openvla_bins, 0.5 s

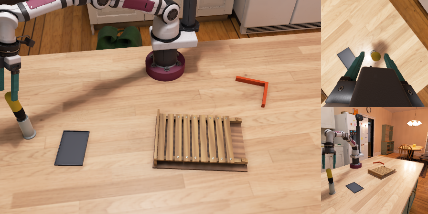R -482 -47 1086, -22 83 51, -78 -47 42, 60. Camera 995, 0 -68 -74

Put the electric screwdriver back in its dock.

128 127 126 128 128 128 191
